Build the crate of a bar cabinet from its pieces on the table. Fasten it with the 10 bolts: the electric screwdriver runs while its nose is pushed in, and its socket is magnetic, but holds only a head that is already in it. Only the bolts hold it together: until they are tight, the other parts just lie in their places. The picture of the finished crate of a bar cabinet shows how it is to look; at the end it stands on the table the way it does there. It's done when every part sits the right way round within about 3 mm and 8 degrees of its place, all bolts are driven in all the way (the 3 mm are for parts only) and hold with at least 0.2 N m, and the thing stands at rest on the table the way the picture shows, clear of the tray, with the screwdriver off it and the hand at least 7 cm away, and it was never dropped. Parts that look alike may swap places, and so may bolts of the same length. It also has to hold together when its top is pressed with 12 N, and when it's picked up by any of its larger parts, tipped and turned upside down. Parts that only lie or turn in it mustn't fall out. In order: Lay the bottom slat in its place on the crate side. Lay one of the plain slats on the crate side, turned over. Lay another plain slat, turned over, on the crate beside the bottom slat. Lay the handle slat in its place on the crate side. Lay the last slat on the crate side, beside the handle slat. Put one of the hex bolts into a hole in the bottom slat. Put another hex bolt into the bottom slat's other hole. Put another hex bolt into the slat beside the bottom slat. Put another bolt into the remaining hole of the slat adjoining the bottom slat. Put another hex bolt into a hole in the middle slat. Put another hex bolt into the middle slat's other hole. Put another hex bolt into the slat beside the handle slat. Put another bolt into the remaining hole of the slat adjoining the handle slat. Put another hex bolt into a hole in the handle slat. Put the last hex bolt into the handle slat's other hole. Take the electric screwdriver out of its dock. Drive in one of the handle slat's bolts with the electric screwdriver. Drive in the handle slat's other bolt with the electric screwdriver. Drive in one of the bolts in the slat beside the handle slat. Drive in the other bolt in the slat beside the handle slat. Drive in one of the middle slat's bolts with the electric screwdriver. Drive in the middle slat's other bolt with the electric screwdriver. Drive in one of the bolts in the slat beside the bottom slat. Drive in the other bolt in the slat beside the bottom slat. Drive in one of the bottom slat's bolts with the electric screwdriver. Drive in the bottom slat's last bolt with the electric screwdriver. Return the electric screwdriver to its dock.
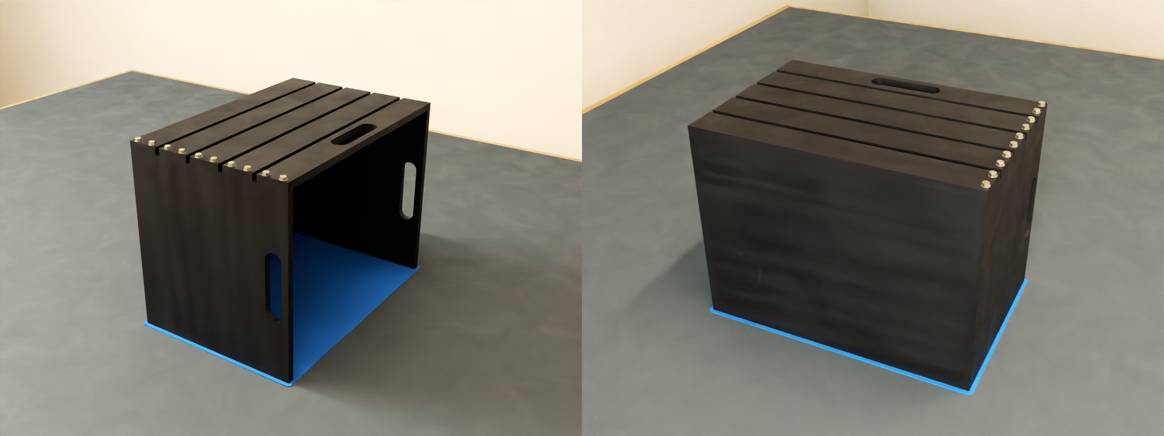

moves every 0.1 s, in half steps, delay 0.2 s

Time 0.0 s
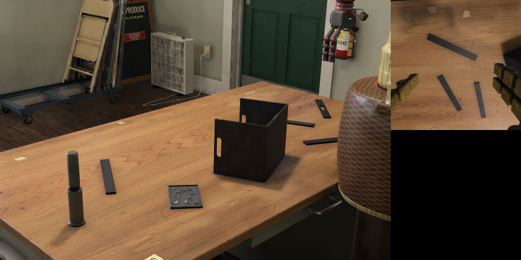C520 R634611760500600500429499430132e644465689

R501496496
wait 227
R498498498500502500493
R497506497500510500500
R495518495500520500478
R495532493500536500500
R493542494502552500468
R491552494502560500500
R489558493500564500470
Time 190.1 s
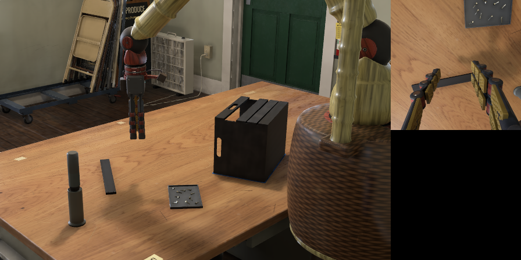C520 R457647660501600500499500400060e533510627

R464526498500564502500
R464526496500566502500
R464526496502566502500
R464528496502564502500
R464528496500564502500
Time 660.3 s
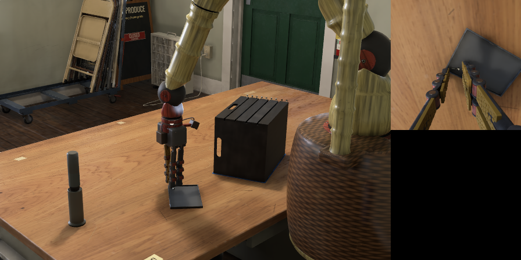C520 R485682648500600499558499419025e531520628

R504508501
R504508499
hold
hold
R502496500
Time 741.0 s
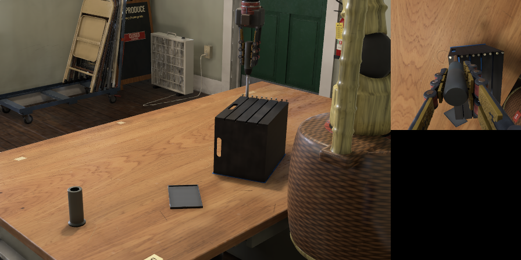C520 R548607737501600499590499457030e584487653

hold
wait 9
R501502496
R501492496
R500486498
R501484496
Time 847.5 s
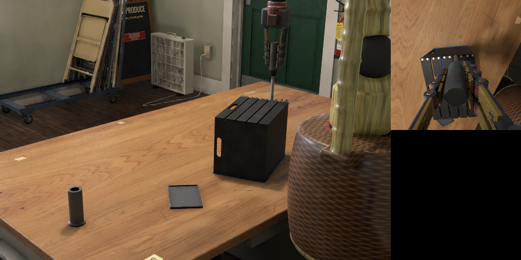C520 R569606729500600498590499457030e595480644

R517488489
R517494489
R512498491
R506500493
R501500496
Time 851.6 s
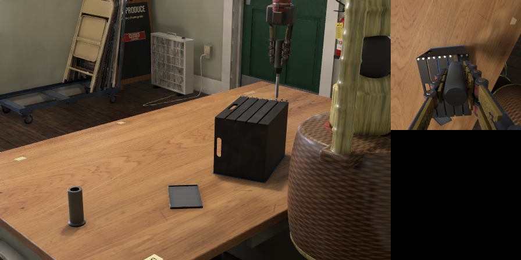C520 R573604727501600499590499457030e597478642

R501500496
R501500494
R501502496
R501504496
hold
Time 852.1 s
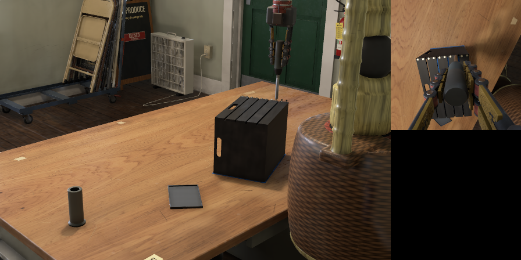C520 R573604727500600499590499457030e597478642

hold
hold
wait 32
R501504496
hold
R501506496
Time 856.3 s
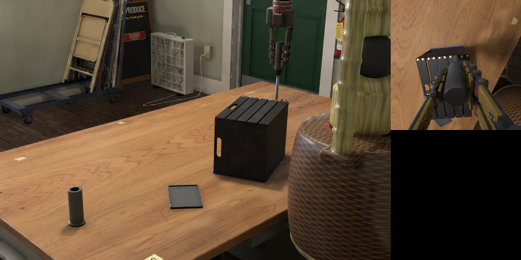C520 R573605727500600499590499457030e597479643

hold
hold
R501506496
hold
hold
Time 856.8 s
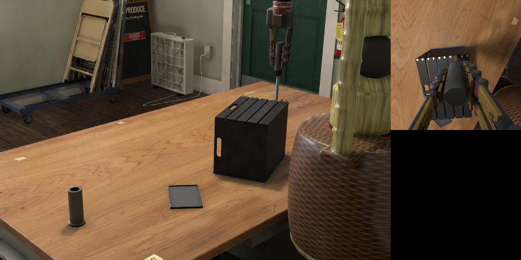C520 R573606727500600499590500457030e597479642

hold
R501506496
hold
hold
R501506494
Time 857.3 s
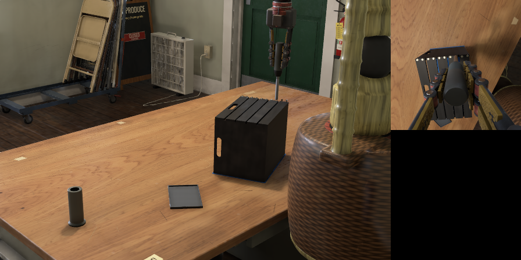C520 R573606727500600499590499457030e596479643

hold
hold
R501506496
hold
hold
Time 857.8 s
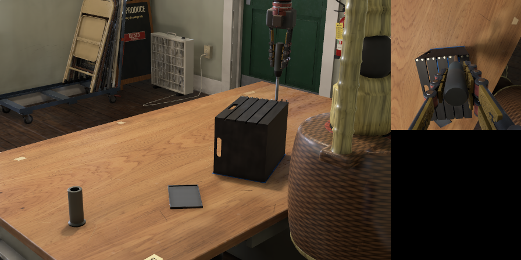C520 R573606727500600499590499457030e596479643

R501506496
hold
R501506494
hold
R501508494
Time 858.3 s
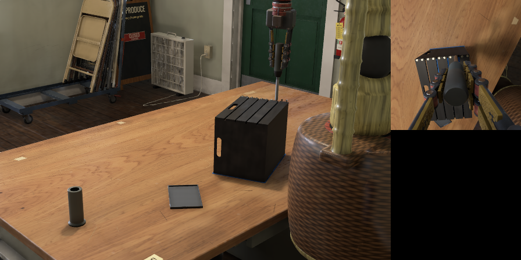C520 R573607727500600499590499457030e596479643

R501506496
hold
R501506496
hold
hold
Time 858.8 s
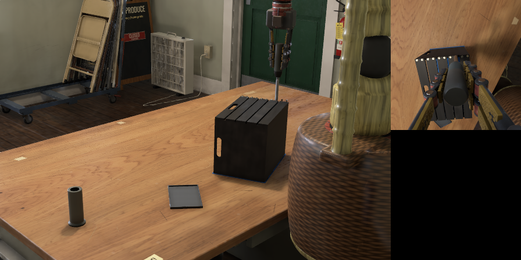C520 R573607727500600499590499457030e596479643

hold
R503506495
hold
R501508496
R501506496
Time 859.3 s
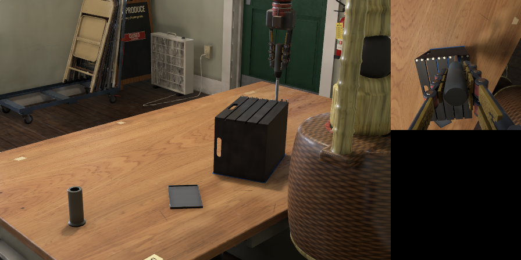C520 R573607727500600499590499457030e596479643

hold
hold
hold
R501508494
hold
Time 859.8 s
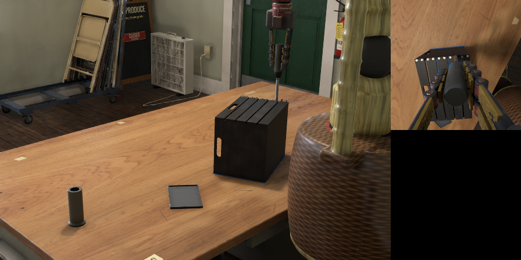C520 R573607727500600499590499457030e596479643

R501506496
hold
hold
hold
hold
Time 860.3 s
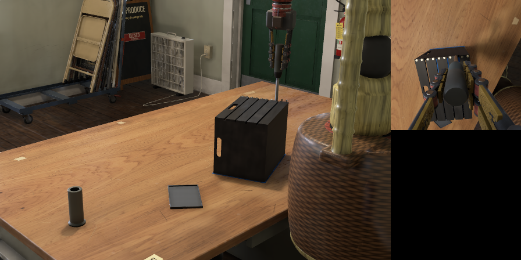C520 R573607727500600499590499457030e596479643

hold
hold
hold
hold
hold
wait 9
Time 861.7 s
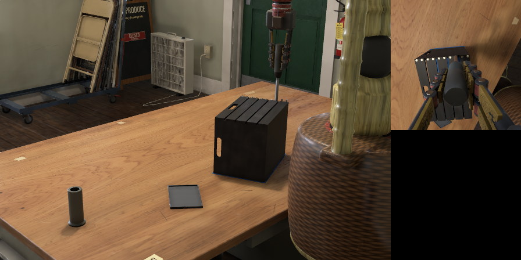C520 R573607727500600499590499457030e596479643

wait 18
R501502496
R501492496
R501486496
R501486496
R501480496
R501474494
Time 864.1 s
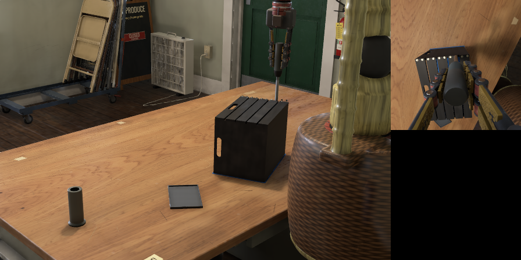C520 R573606727500600499590499457030e596479643

R508478494
R516486491
R523492491
R523496491
R516496491
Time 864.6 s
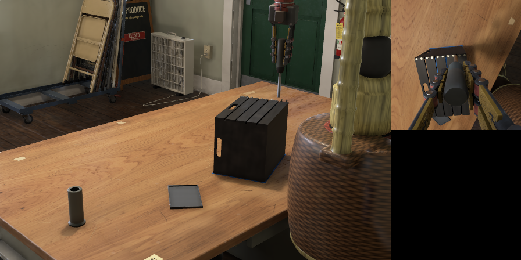C520 R576603726500600499590499457030e598477641

R506498493
hold
R498498498
hold
hold
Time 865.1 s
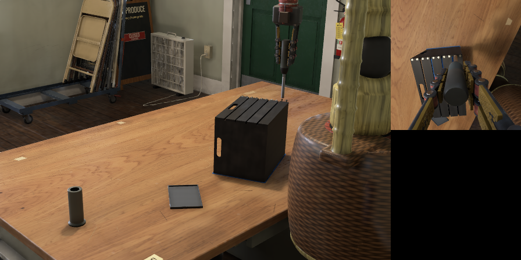C520 R578603725501600499590499457030e599477640

hold
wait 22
R499496496
R499498496
R499500496
R499502496
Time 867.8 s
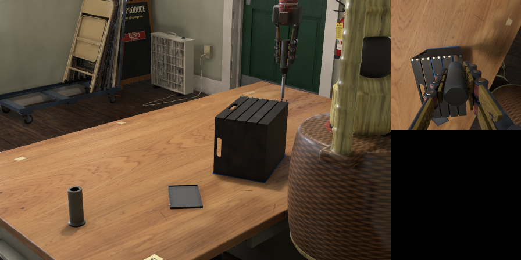C520 R578603725501600499590499457030e599477640

R499502496
R500500498
R501500496
R501500496
hold
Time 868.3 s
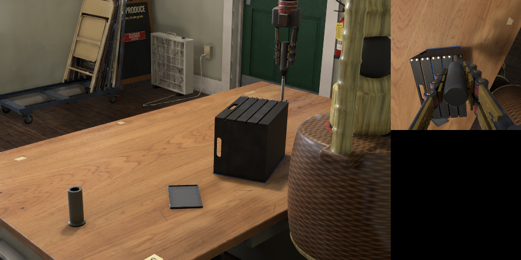C520 R578605725500600499590499457030e599477640

hold
hold
hold
hold
hold
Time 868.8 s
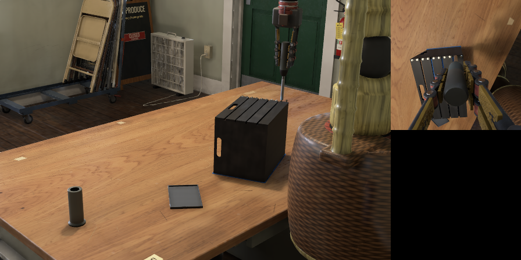C520 R578605725500600499590500457030e599477640

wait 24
R503500497
R503504497
R501504496
R501504496
R501504496
R501506496
hold
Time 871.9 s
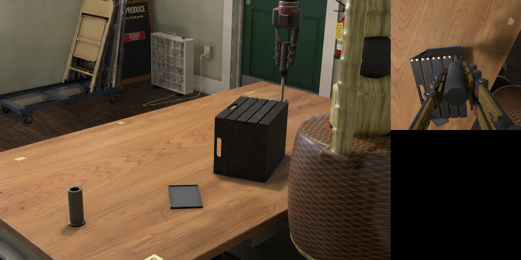C520 R578605725500600499590500457030e599478641

hold
R501506494
hold
hold
hold
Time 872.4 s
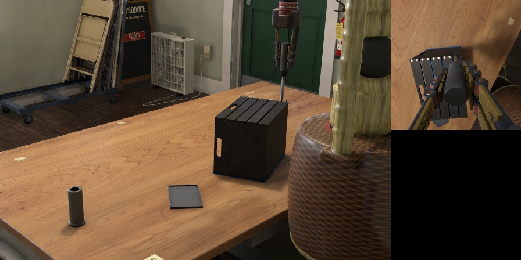C520 R578606725500600499590500457030e599478641

R501506496
hold
hold
hold
R501506494
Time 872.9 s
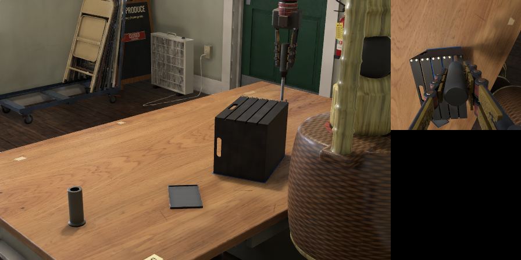C520 R578606725500600499590500457030e599478641

hold
hold
R501506496
hold
hold
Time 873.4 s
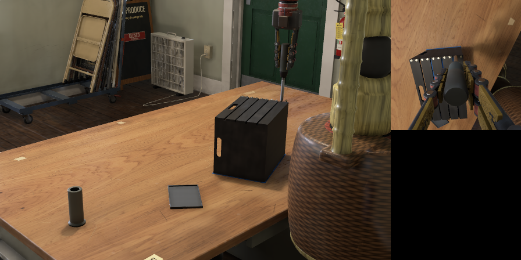C520 R578606725500600500590500457030e599478641

hold
R501506494
hold
hold
R501506496
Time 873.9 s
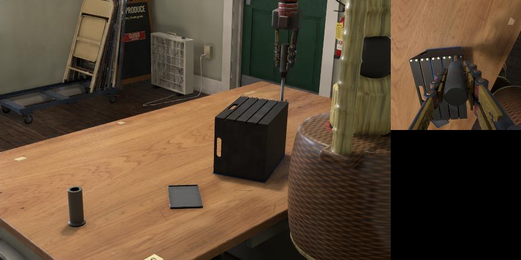C520 R578607725500600500590500457030e598478641

hold
hold
hold
R501506494
hold
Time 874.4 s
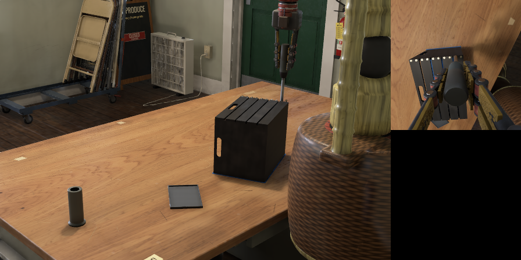C520 R578607725500600500590500457030e598478641

R501506496
R501506496
hold
hold
R501506494
